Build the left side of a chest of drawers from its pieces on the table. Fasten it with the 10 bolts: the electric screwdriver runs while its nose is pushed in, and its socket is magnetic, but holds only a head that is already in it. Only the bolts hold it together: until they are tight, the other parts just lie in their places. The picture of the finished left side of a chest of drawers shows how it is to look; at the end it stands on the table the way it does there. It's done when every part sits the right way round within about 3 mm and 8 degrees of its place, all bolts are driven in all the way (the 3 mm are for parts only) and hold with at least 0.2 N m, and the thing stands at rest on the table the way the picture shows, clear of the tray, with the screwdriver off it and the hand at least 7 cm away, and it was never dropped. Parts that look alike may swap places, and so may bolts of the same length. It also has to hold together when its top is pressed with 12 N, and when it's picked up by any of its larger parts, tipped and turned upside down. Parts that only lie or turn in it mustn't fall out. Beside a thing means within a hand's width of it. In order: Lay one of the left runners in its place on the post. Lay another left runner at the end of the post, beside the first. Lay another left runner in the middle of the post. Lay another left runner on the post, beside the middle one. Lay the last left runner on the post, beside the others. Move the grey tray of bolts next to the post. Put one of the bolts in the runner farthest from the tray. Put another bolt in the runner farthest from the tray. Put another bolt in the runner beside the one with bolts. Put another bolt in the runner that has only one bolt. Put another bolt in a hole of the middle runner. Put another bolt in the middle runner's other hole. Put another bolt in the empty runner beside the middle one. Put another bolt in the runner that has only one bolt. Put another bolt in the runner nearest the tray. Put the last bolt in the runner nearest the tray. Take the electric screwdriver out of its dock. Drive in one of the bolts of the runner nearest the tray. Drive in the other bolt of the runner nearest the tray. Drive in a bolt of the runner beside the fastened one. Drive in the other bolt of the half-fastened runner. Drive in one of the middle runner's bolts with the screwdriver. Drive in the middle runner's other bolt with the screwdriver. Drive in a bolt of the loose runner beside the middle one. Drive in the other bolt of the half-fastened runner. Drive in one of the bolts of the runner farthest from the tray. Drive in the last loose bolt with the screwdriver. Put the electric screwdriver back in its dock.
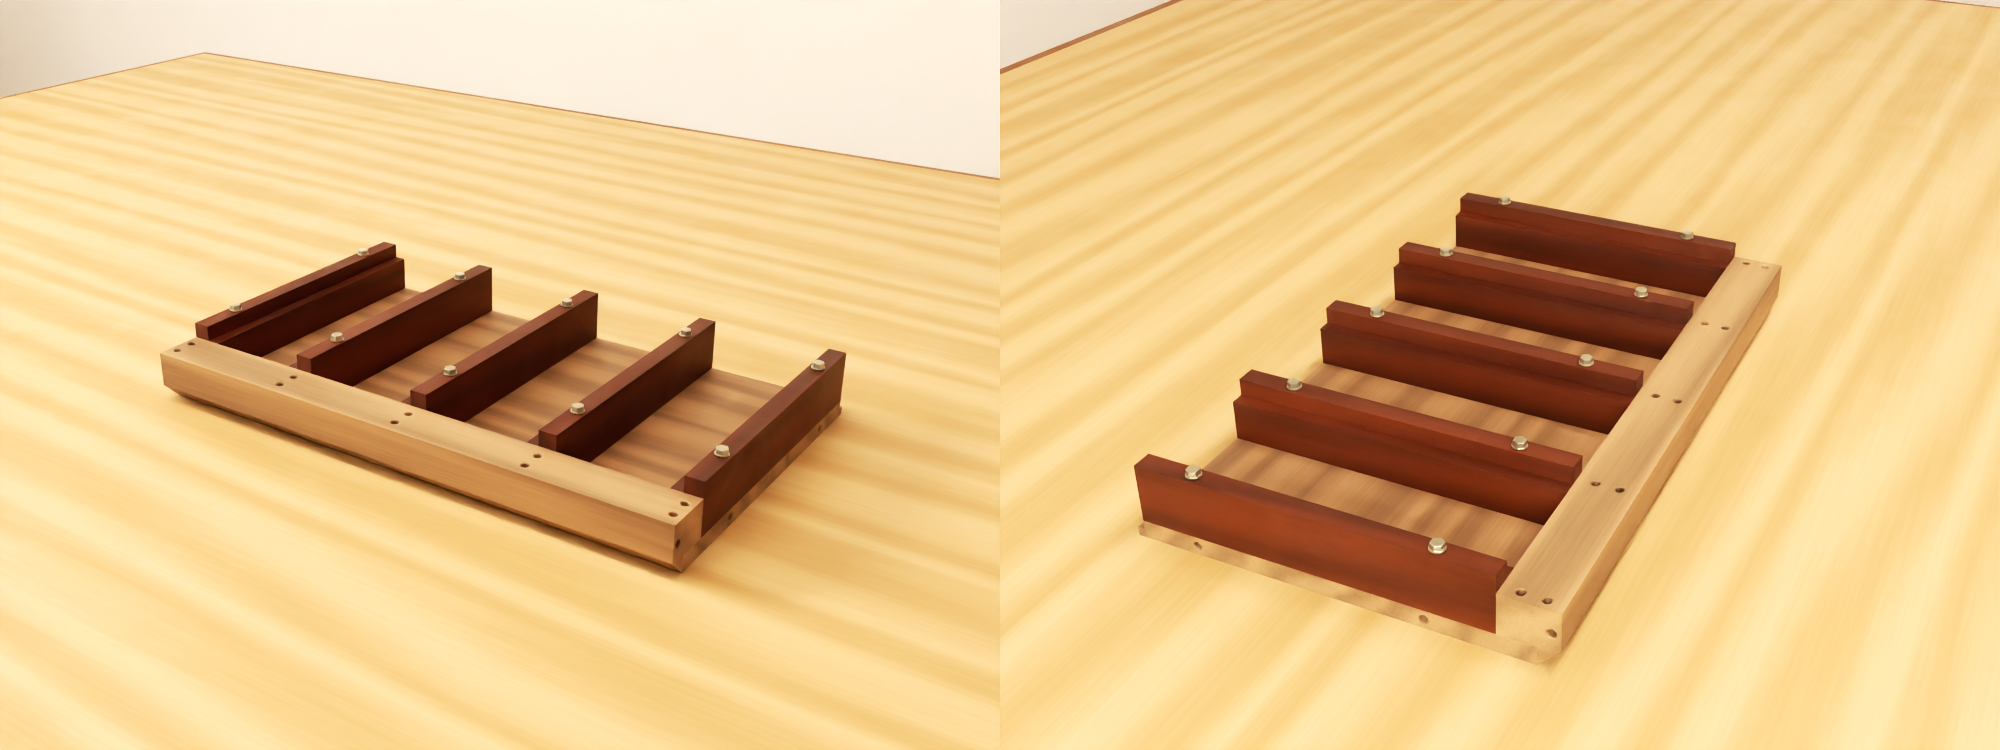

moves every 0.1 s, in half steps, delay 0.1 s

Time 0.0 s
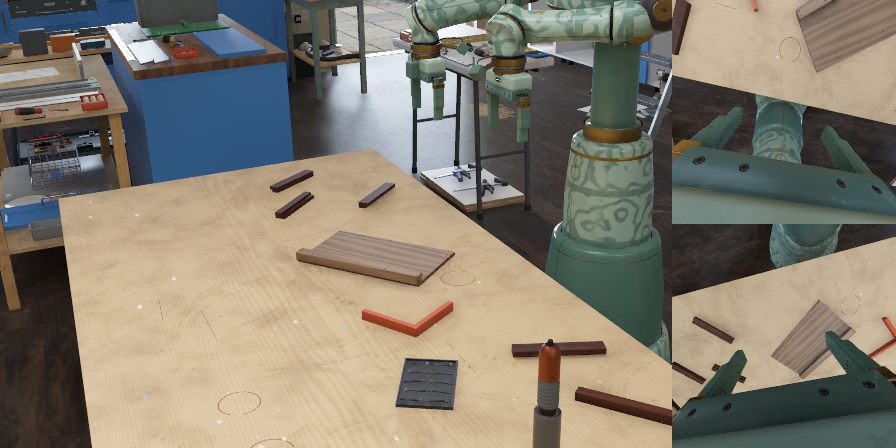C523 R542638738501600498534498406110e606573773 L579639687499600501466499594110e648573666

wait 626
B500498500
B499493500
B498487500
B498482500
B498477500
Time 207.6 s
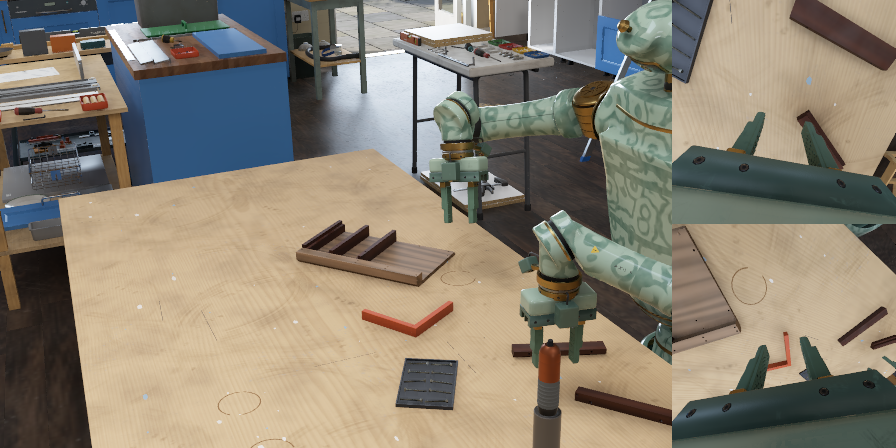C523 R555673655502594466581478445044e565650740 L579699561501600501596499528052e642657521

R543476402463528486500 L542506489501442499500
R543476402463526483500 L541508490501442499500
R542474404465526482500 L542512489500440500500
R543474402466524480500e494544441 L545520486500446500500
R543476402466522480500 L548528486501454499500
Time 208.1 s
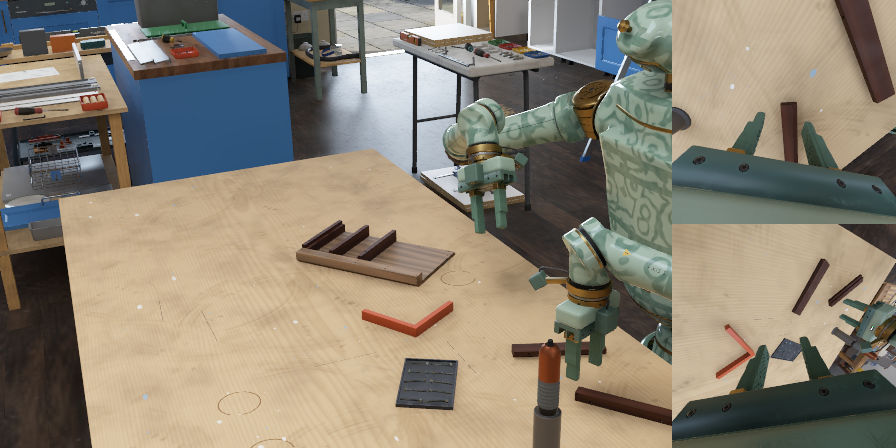C523 R567666627503576436558446439044e562659726 L591703556499600501563499578052e654654516

R541476411472518483500 L537532489501470499500
R535478425480512489500 L520530494
R525484443489506494500 L507520499
R517490463
R510494482
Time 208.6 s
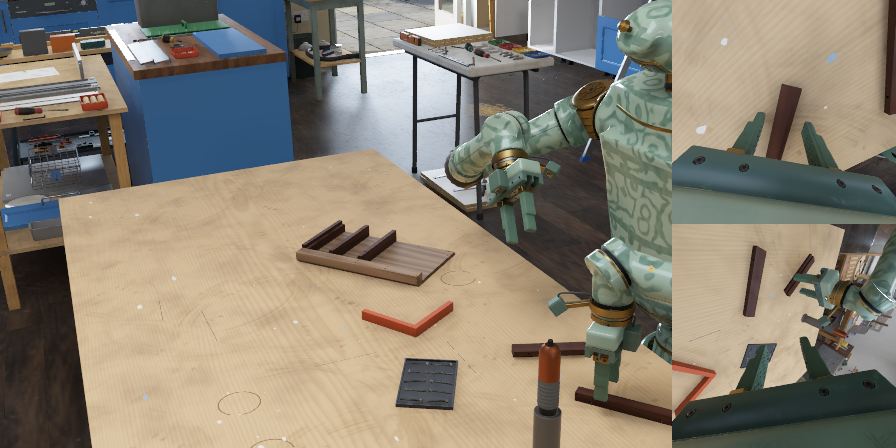C523 R574661610503566425547433443044e561664711 L596709554500600502552498585052e659655515

hold
hold
hold
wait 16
L501502501
L501508501
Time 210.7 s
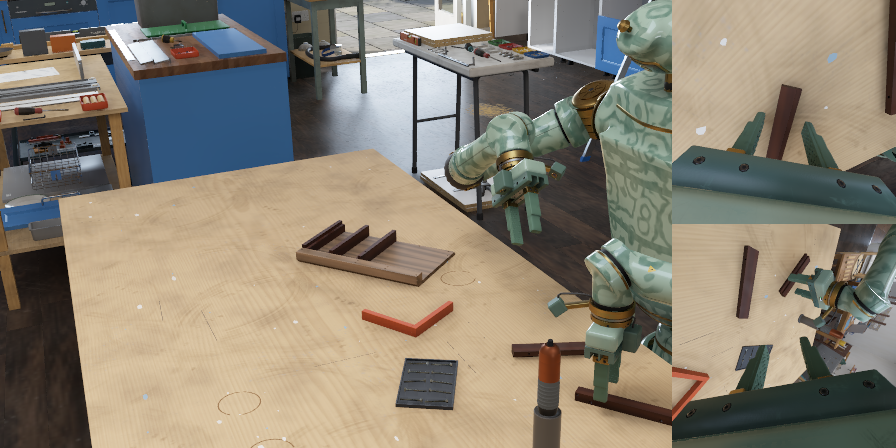C523 R575661608502566424547433443044e561664710 L596710554500600502553498585052e659655515

L501516501
L500520500
L500520500
L500516500
L501512501
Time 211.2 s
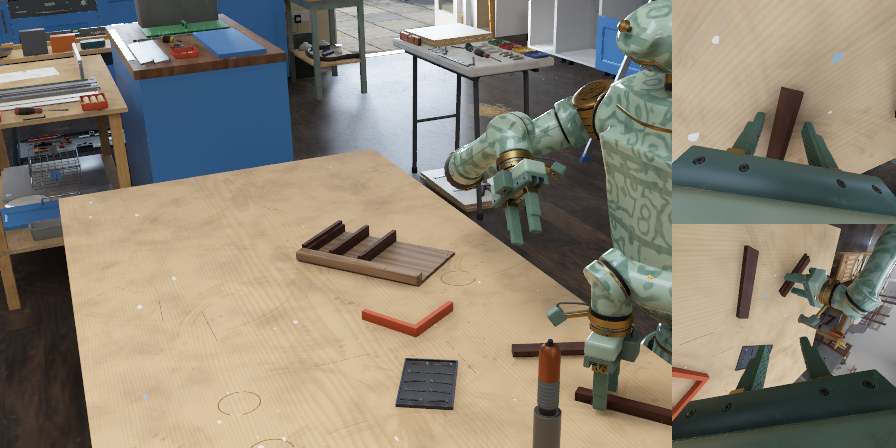C523 R575661608502566424547433443044e561664710 L596714554500600502553498585052e660657516

hold
hold
L500498500500498500465
hold
hold
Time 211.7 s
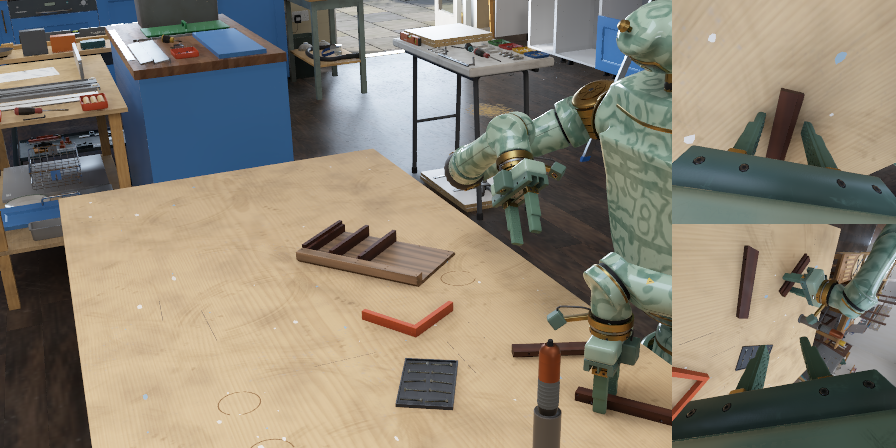C523 R575661608502566424547433443044e561664710 L596715554500600502552498586028e660658516

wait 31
R501500499 L501498501
R501504496499496507500e504514493 L501488501
R503510492497488517500 L500472500
R504510490497478531500 L497450503501500499500
R503508492496472541500 L492432511506496497500
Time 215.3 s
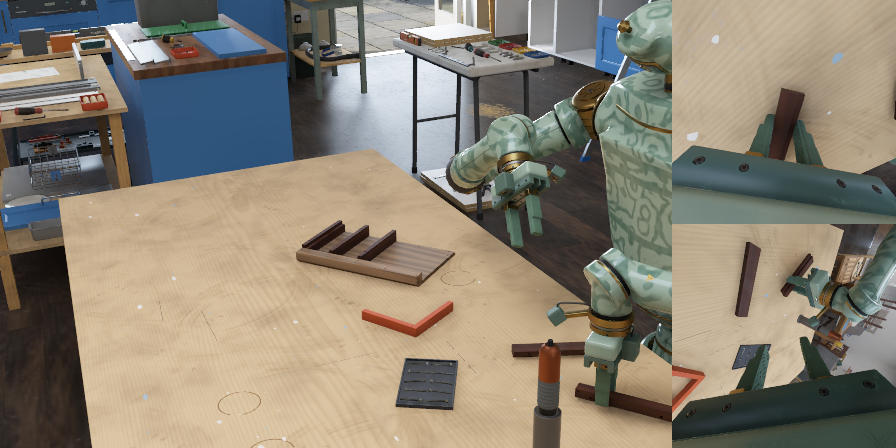C523 R576662607502565424556436447044e562666709 L596711555500600502552498586028e659655515

R503508494496468547500 L482424527514492494500
R503508494496468547500 L469424543521486493500
R501508493496468547500 L456432555525484491500e442486513
R501508493497468548500 L449442565530484490500
R503506494499470550500 L442454572528484489500
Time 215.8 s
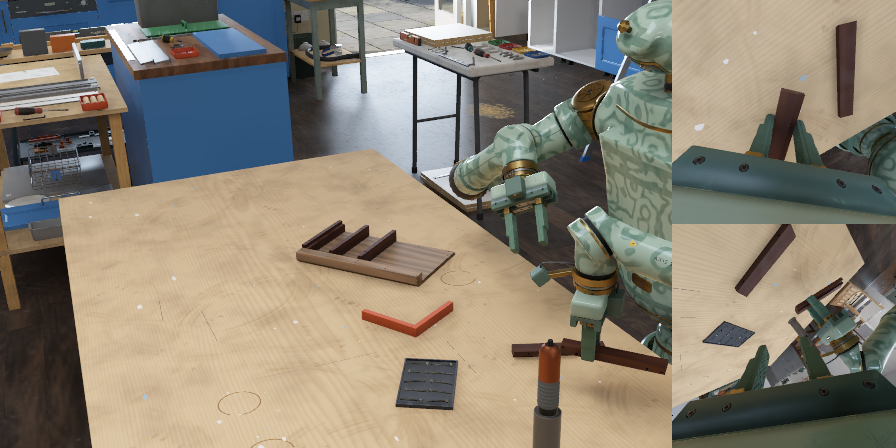C523 R577665605496562421592472473044e564670709 L587691566506597522540478589028e646649518

R504506493499470550500 L439464575528484489500
R501508493500470548500 L437470578528484489500
R501506493500472548500e506512500 L438476577525484489500
R503506494500472548500 L442480570518488493500
R503508494500472548500 L451486558511492494500
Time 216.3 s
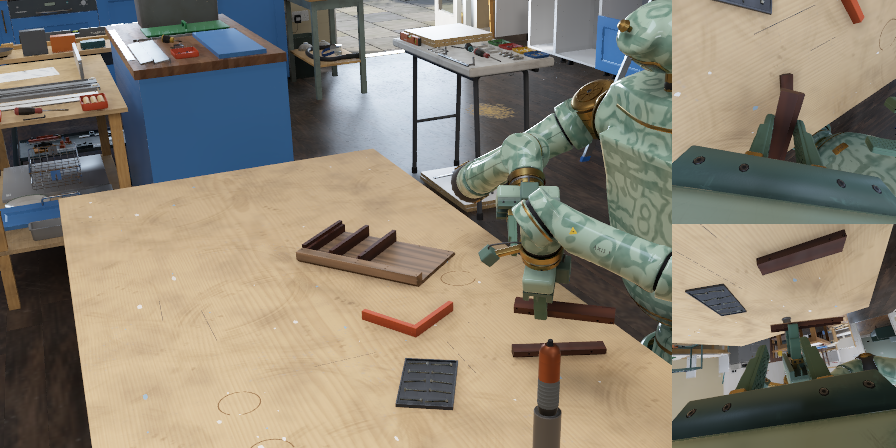C523 R578668603491559420599512497044e565672708 L572684585512589543526455586028e627649528

R501506493502472549500 L463490540
R504506493502472549500 L477494526
R504506493503472551500 L490496510
R503508494503474551500 L497498503
R501506493503474551500 L500500500501500501500
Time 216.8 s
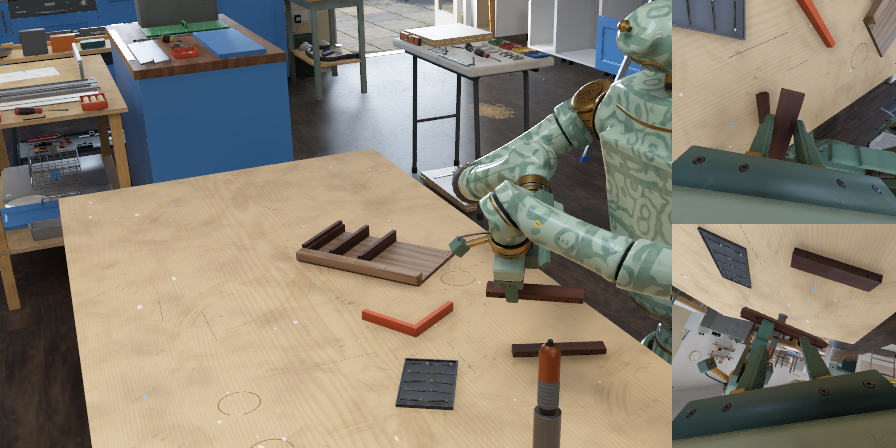C523 R578671602485555418581555523044e565671709 L565682593513588546523452585028e621648533

R501506493503474551500
R503508494506476551500
R503508494506476551500
R501506493506476551500
R503508492506478548500
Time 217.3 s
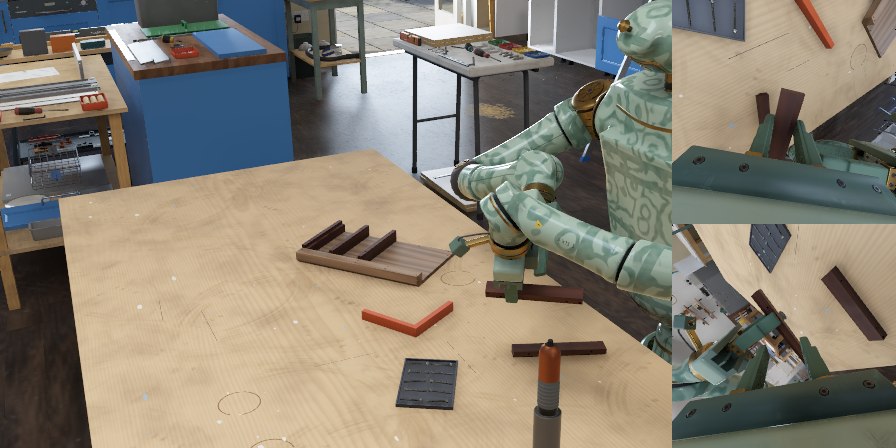C523 R578674600479551416539583540044e564669710 L565682593512588547523452584028e621648532

R504510490506484537500
R506510491504490524500
R503506494501494513500
hold
hold
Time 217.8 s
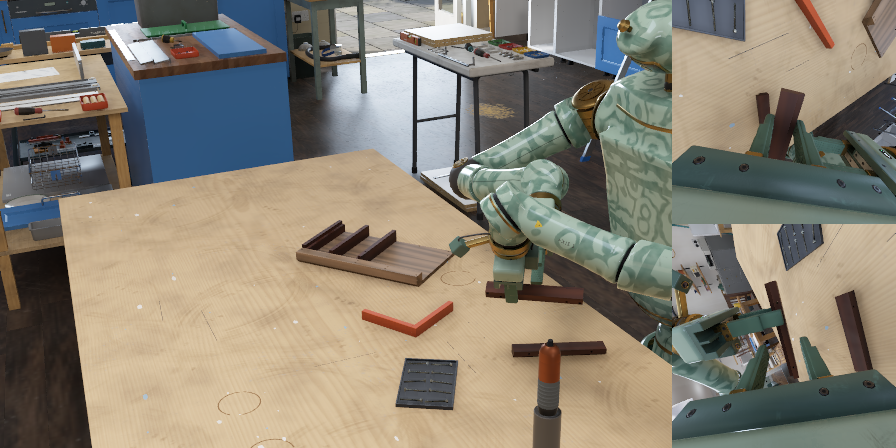C523 R578676598476548416513588547044e563669708 L565682593512588547523452584028e621648532

hold
hold
R501500501
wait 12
R500500500
R497504492
R496508482
R494514472
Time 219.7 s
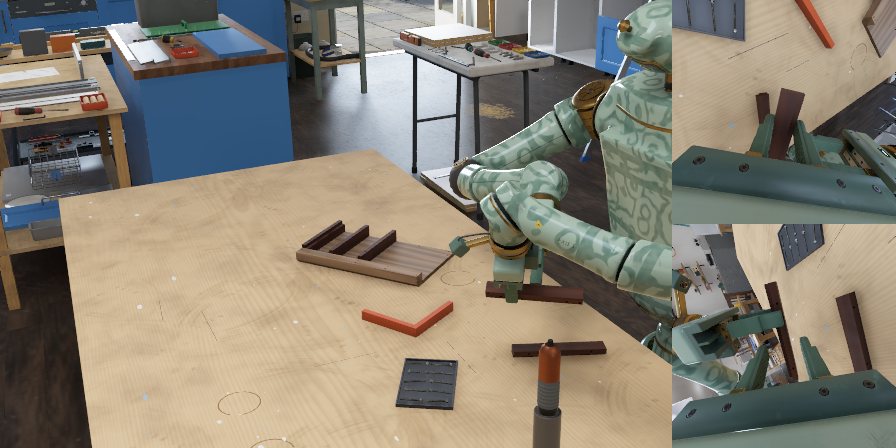C523 R578677597476548416513588547044e563669707 L565682593512588547523452584028e621648532

R494516469500502500500
R493514473
R494510477
R497508483
R499506487
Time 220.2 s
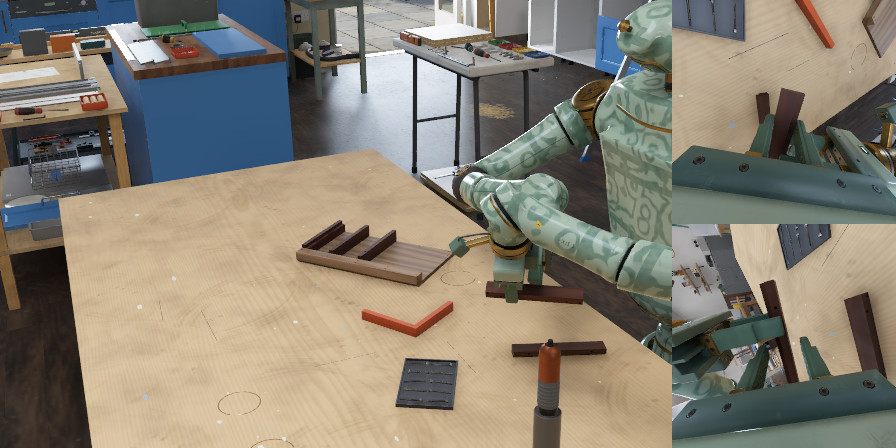C523 R576681590476548416513587547044e564671701 L565682593512588547523452584028e621648532

hold
hold
R501498501500500500464
hold
hold
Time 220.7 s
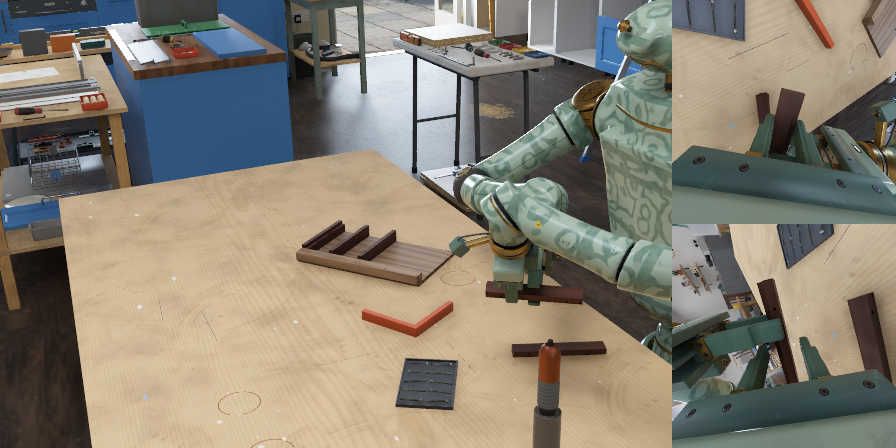C523 R576682589476549416513587547017e564671701 L565682593512588547523452584028e621648532

hold
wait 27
L501500501500500500524
hold
hold
hold
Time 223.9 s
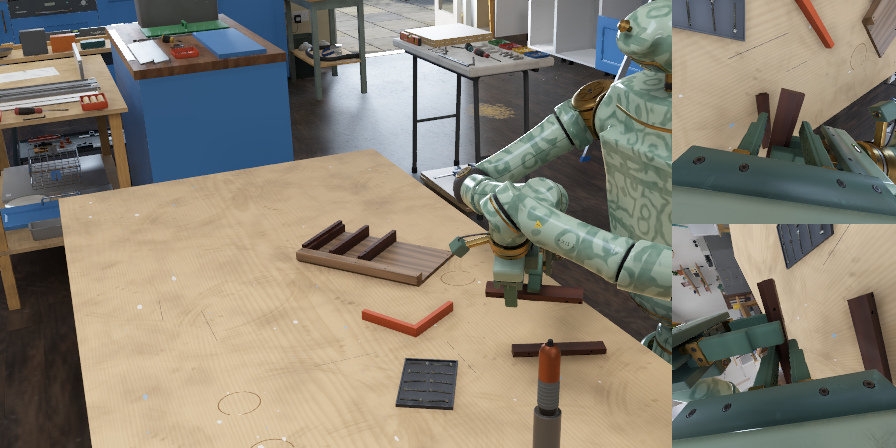C523 R576681589476548416513587547015e564671701 L565682593512587547523452584052e621648532

hold
L501490496
L499478490
L496460479e499480496
L494444469
R497500511 L494440460496490501500
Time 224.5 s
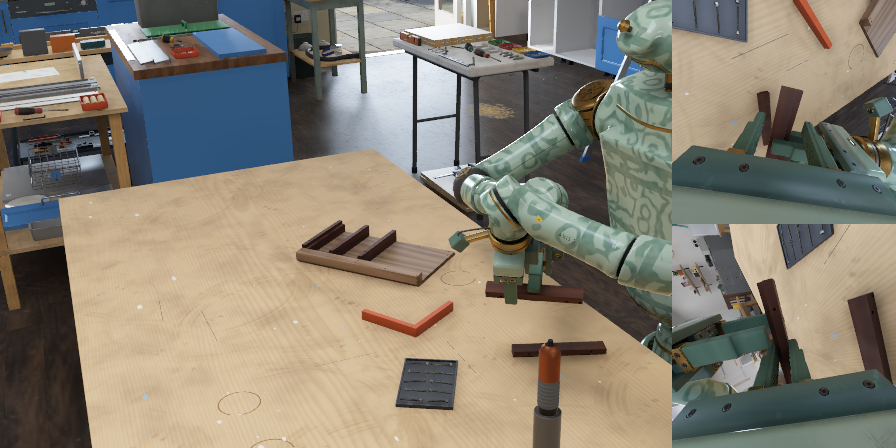C523 R576681589476548416513587547015e564671701 L564675588512587547523452584052e621644531

R490500524501500499500 L498446453490476501500
R479502550503502494500 L500456452489466500500
R468504572504506487500 L500464452490462501500
R461508588508514475500 L500468452490460501500
R459510595514522463500 L503468452490458504500
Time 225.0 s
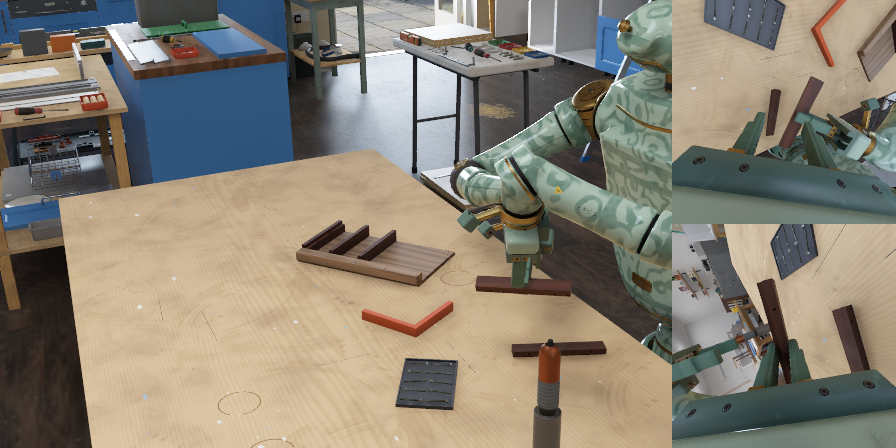C523 R569683604477554419525584549015e564667716 L563663575498592540497460591052e628634525

R458510596518528456500 L503470452493458504500
R459512595518530453500 L503472452493460504500
R459510595518534453500 L501472450494460506500
R461510593520536455500 L504472450496460507500
R462508592522538457500 L505472449497460506500
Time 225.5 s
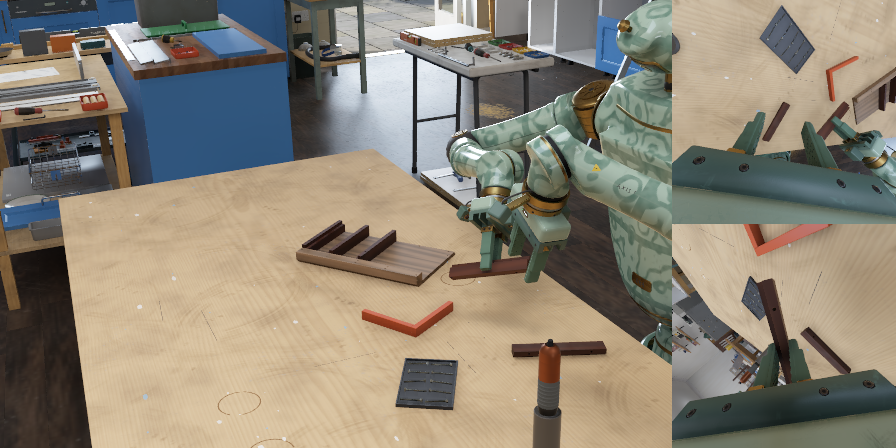C523 R560685626481572433565560547015e565656736 L564656562481593532467464587052e638629519

R461508593524540459500 L504470448500464506500
R461510596524544462500 L504474456500474506500
R461510596524546465500 L504482467
R464510596524546467500 L504490482499496501500
R461510596523546469500
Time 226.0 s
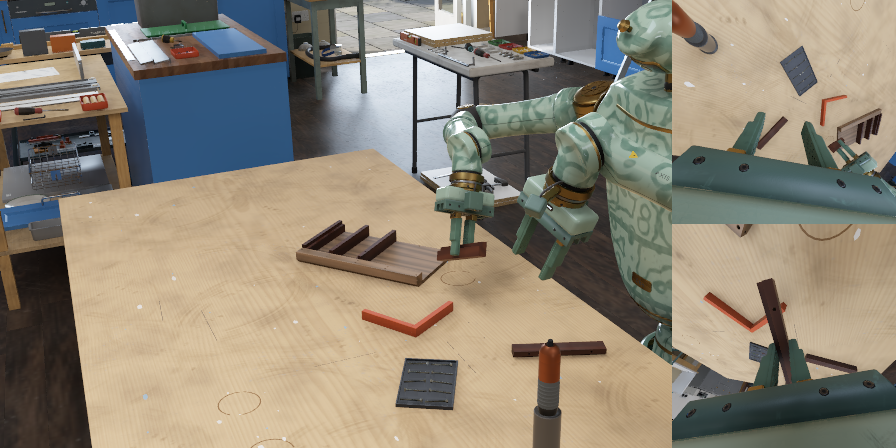C523 R550687651488589455594524523015e569645747 L565650551470592525449462577052e645626516

R461510596525548472500
R461508596527550473500
R461508593528552477500
R459510595528552480500
R459516598527550484500
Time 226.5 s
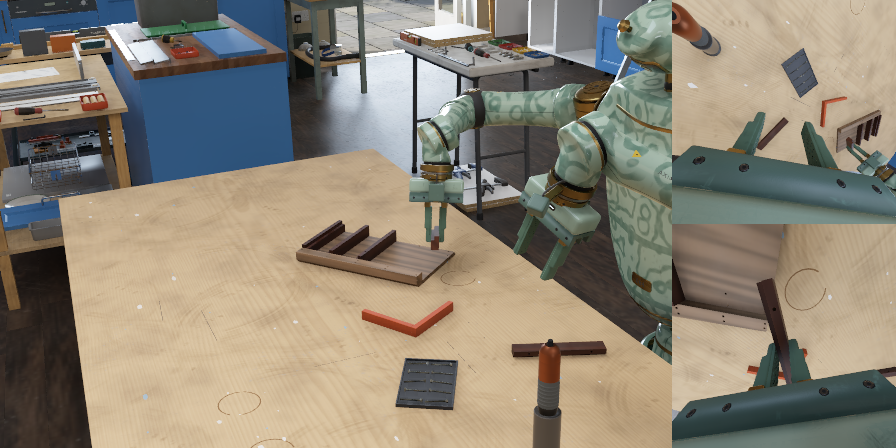C523 R538689677497598483597499477015e572639753 L565650550470592525449463577052e645626516

R458522602527548487500
R461536596523538491500
R465552584517526494500
R475562559510514499500
R486558531
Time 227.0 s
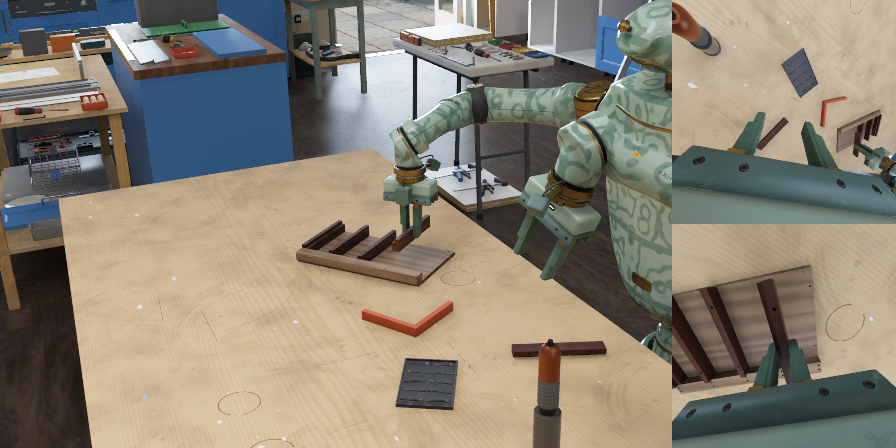C523 R528701699503600499586497449015e574640755 L565650550470592525449463577052e645626516

R494548511
R497534503
R500520500
R500506500
hold
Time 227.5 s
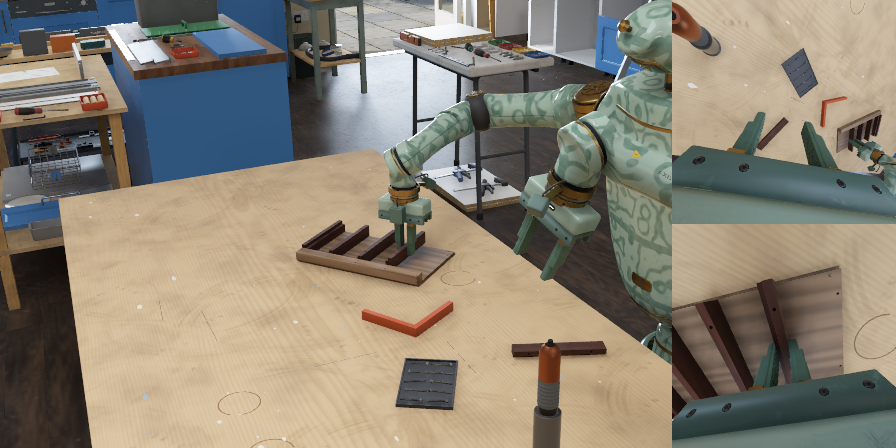C523 R527709701502600500586498448015e575643755 L565650550470592525449463577052e645626516

hold
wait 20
R501500499
R500502494
R499506493
R499508496
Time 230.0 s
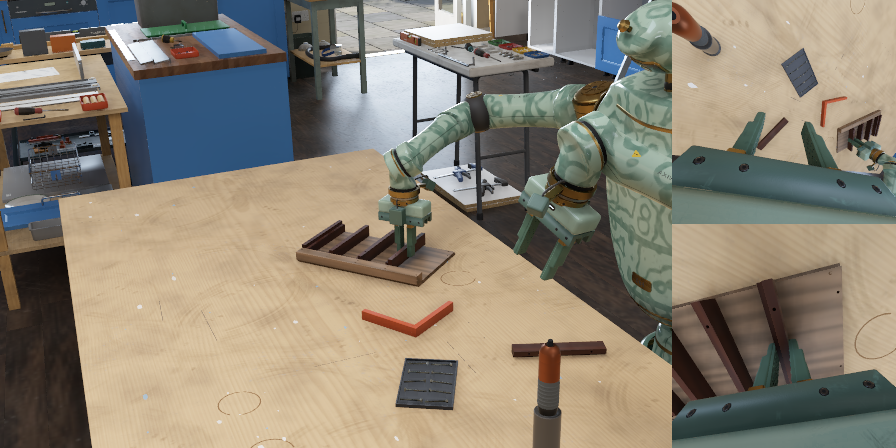C523 R527710700502600500586498448015e574644754 L565650550470592525449463577052e645626516

R500508500
hold
hold
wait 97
R500502500500500500523
hold
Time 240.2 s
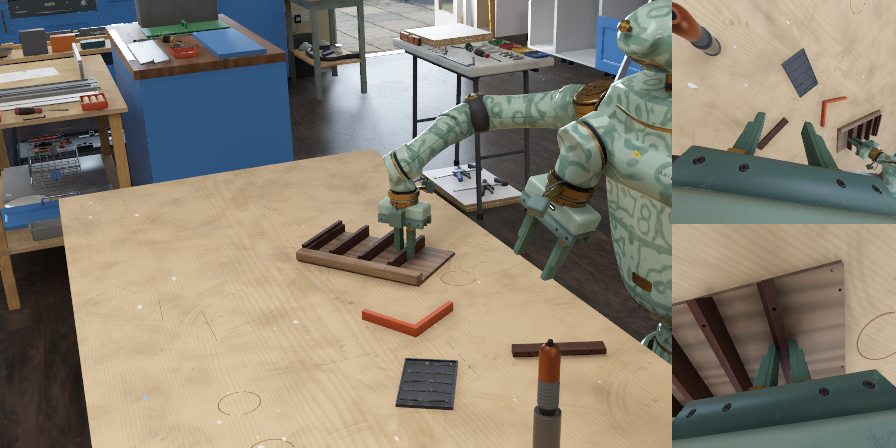C523 R527710700502600500586498448026e574644754 L565650550470592525449463577052e645626516

hold
R503500500
R503492500 L501502504
R501480501 L504510513
R500460500 L509524525499504499500
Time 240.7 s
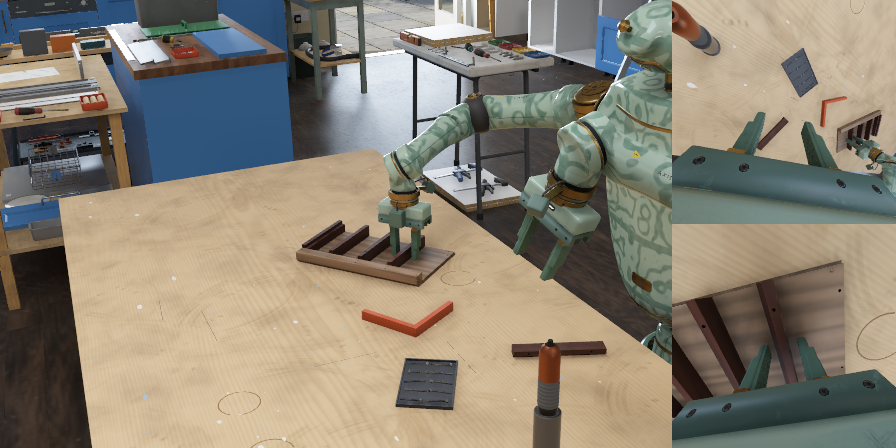C523 R527709700502600500586498448038e574644754 L565651552470592525449463577052e645627516

R500438497499500499500 L513538541494508497500
R501420490499502496500 L516550555490514496500
R503410477496502493500 L520560565484522493500e470524510
R503408460493502490506e477462477 L521564572483526492500
R504414445491502486500 L521566572483528492500
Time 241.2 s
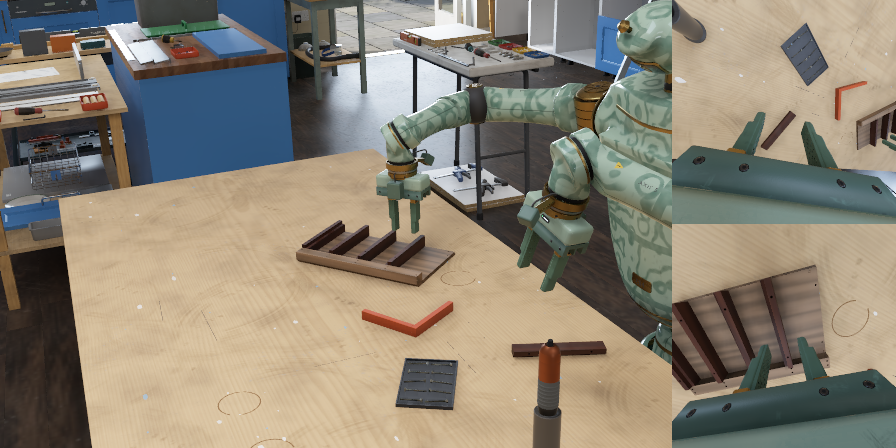C523 R527686693507600495585492447044e572636753 L570667569479596518462475589052e639632518

R505420432491502483500 L523564571483530492500
R505428424490504482500 L524568566484530490500
R504434417489504483500 L520570562484530490500
R504440411489502483500 L519576558486530489500
R505444409490502484500 L517580554486528489500
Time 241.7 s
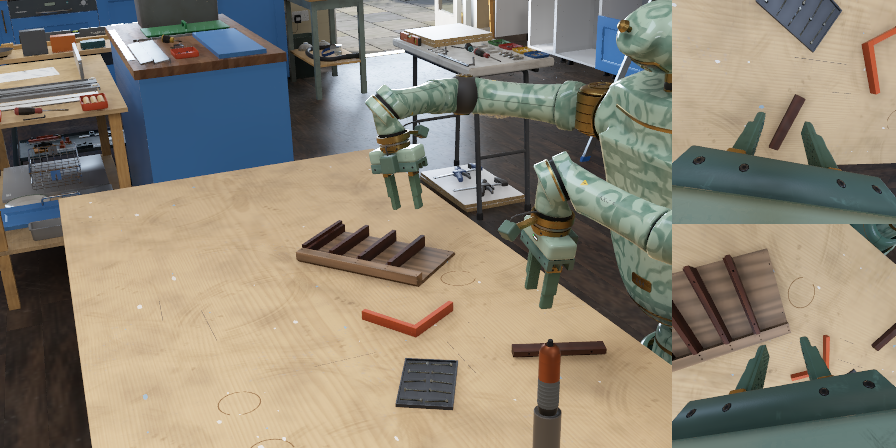C523 R527669674521597487581475447044e562627738 L575684584491599508485490598052e626638526

R504448408489504486500 L516584547487526487500e458548540
R504452408489504486500 L513582538490524490500
R504452408490504484500 L510578527494516494500
R504452411491502486500 L507566516
R503456418493502490500 L506546506500502500500
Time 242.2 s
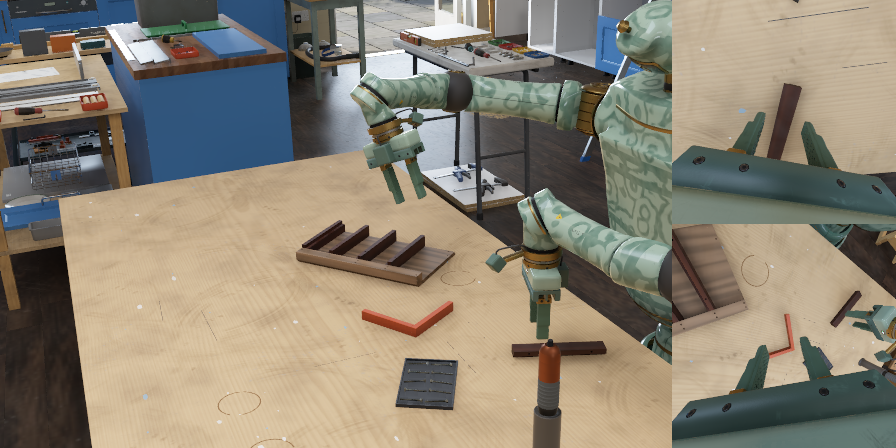C523 R528656650534591478575459447044e556621717 L577705593499600501501499600052e619650534

R501464434494502494500 L501524501
R501476456 L501508501
R501488476e497504475 L501502501
R500494492
hold
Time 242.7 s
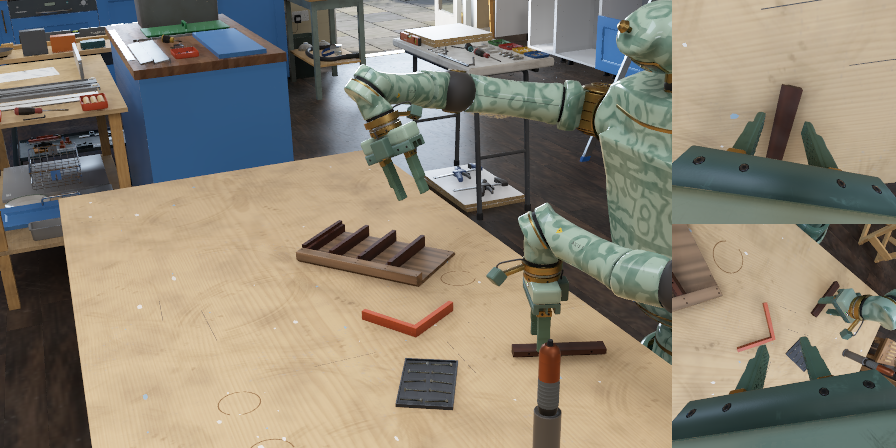C523 R528650639536590475573456448044e555619707 L578709593499600501502499600052e620653535

hold
hold
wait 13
L500502500
L500510500
L500518500
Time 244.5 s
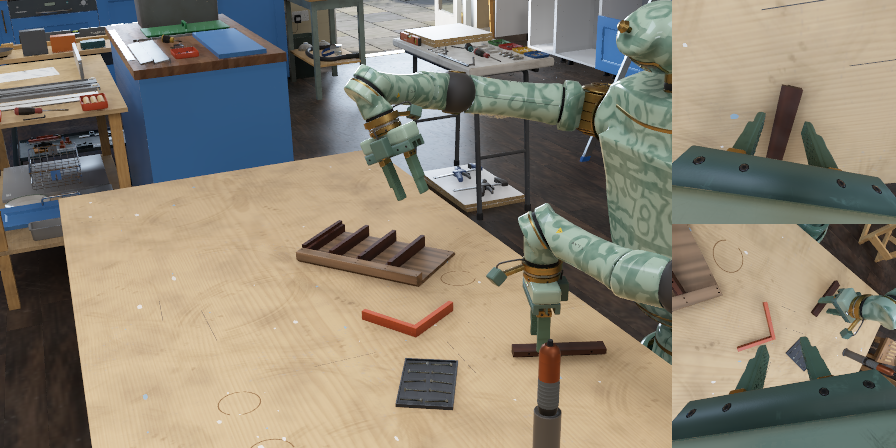C523 R528650639536590475573456448044e555619707 L578709593499600501502499600052e620653535

L501520501
L501520501
L501516501
L500510500
hold
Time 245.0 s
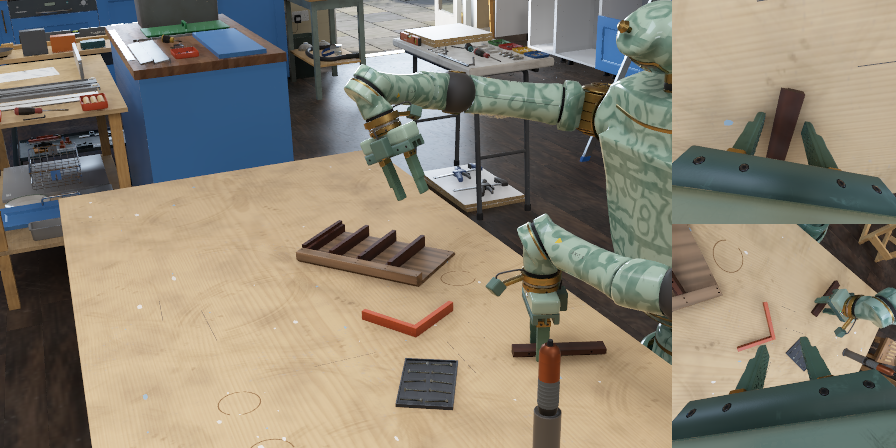C523 R528650639536590475573456448044e555619707 L577714594499600501502499600052e621656536

hold
L503500500500500500465
hold
L500500500
hold
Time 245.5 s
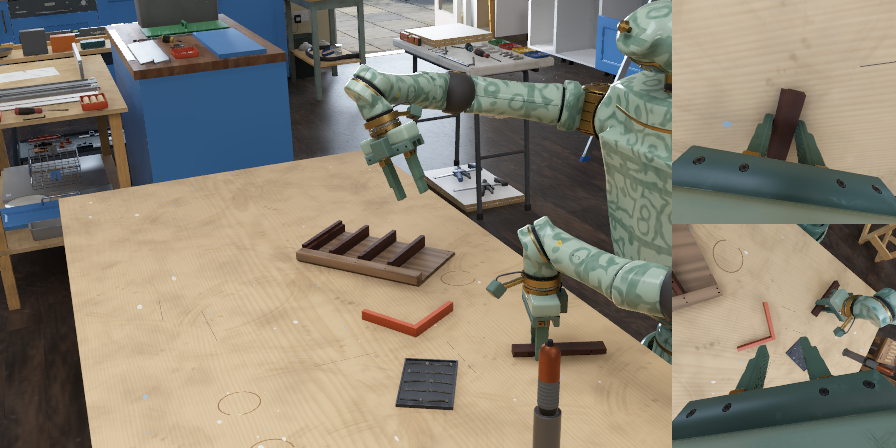C523 R528650639536590475573456448044e555619707 L578715593499600501502499600028e621657535

hold
hold
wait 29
L501494501
R501502499 L501482501
L499464501501502501500
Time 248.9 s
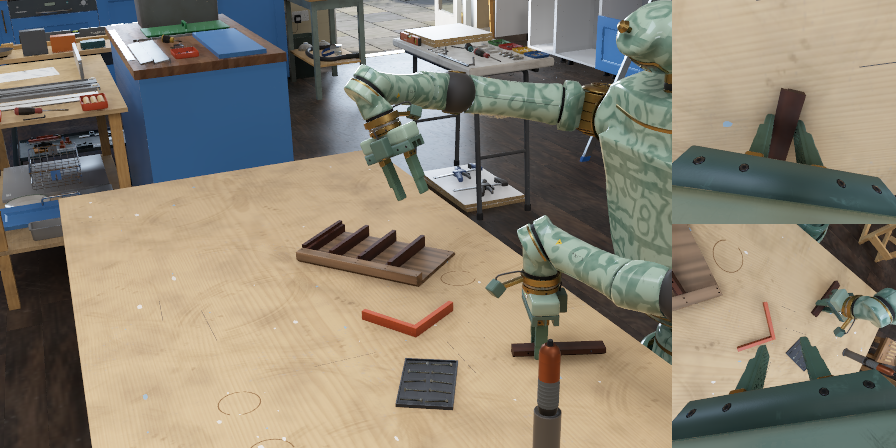C523 R527650639536590475573456448044e555619707 L577713594499600501502499600028e620656535

R504504499 L494442506503512506500e497478494
R504506499 L490432513506524511500
R504510499 L485438518509538517500
R506510497 L480450523511548523500
R507512496 L479460524510552527500
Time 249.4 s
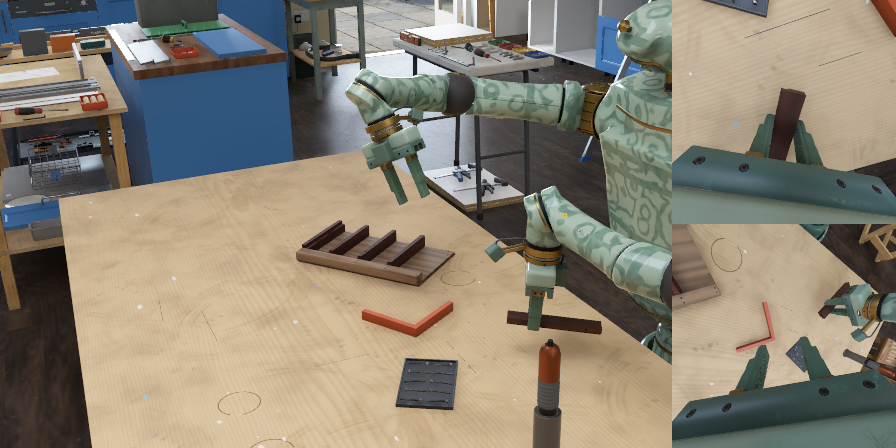C523 R528653638536590475573456448044e554620707 L574698598488599510529494596028e621652534

R508514497 L477464528506550528500
R507518499 L475468531504550530500
R508518497 L473470533503550531500
R508518494 L473474533502548533500
R508520494 L473476535500546534500
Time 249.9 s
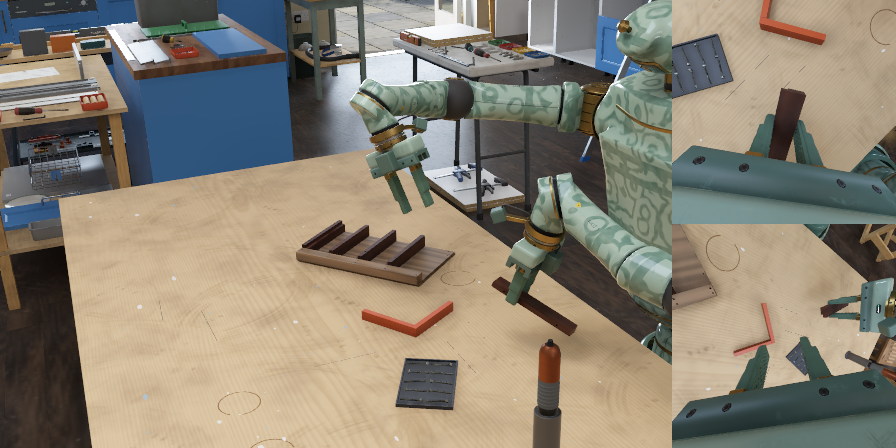C523 R530658637536590475573456448044e554623708 L566689608468591525572507569028e622657535

R510520496 L470478538497546537500e503538517
R508518497 L470480538496546538500
R507516496 L472480537493544538500
R507514496 L472480537492542540500
R507510496 L469482537490540541500
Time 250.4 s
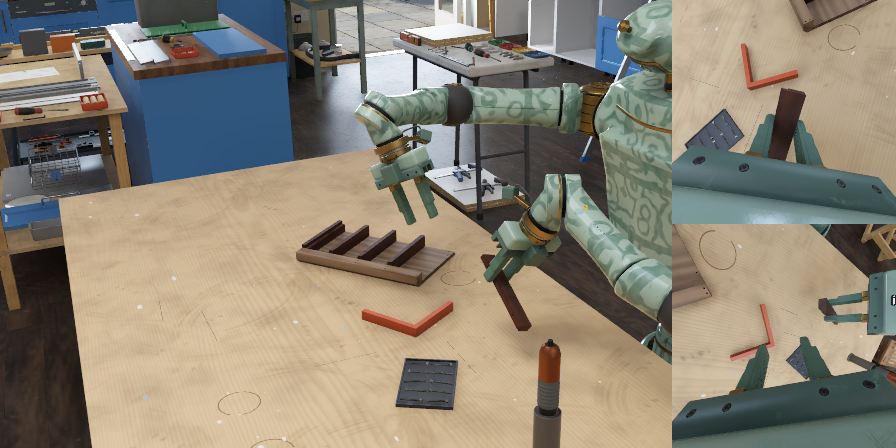C523 R532663636536590475573456448044e554626709 L559683618452580536586535537028e622666539

R506508497 L469484537489538542500
R504508499 L472486537487538544500
R503506500 L472486537485536544500
R503504500 L470486538483534545500
R503502500 L470486538483532545500
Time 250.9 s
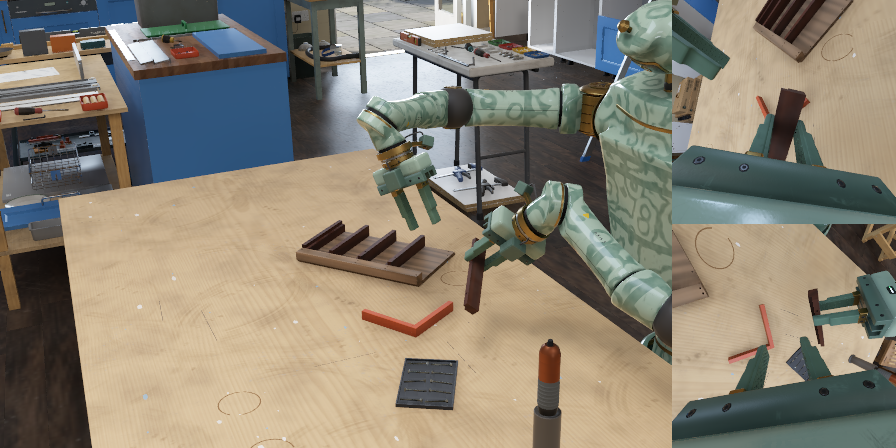C523 R533665635536590475573456448044e554628709 L551679628437563546572570502028e622672544

L470486538482530547500
L468484541482526547500
L462484550483520542500
L461484554486516531500
L470488544492508517500
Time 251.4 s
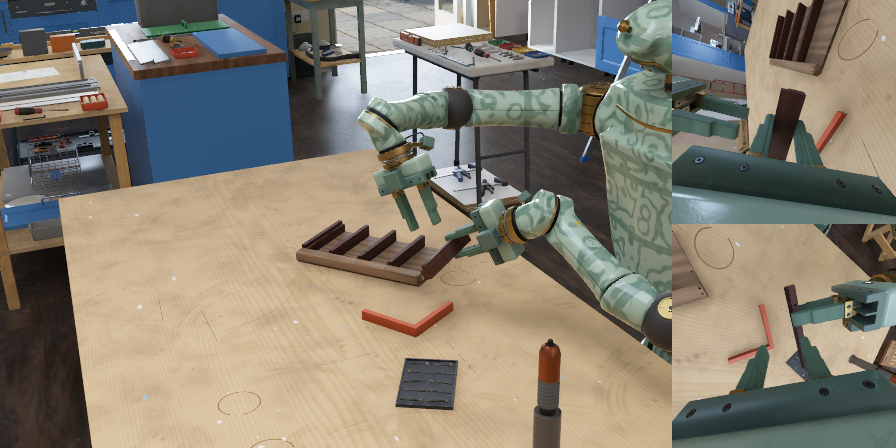C523 R533665635536590475573456448044e554628709 L542675641428545553538589477028e619674551

L482492527
R501498499 L492496511
hold
hold
hold
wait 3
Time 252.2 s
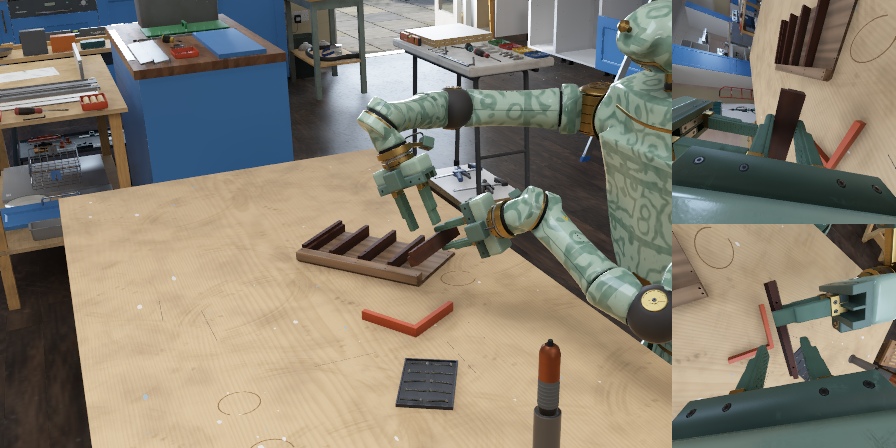C523 R533665635536590475573456448044e554628709 L540674644427544553536590475028e616674554

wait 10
R503500500
R506508497
R510518496
R513528493
R514532494500498500500
R513530493
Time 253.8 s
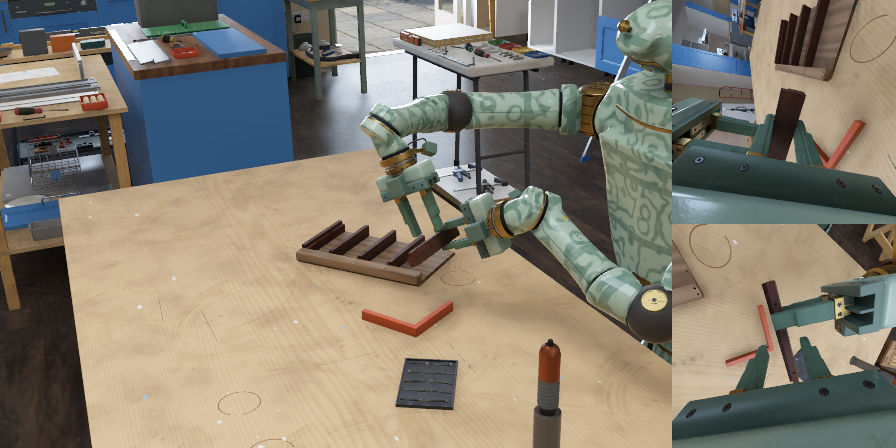C523 R535670634536590475573456448044e554631709 L540674644427544553536590475028e616674554

R511522494
R510516496
R506512497
R504506499
R503502500
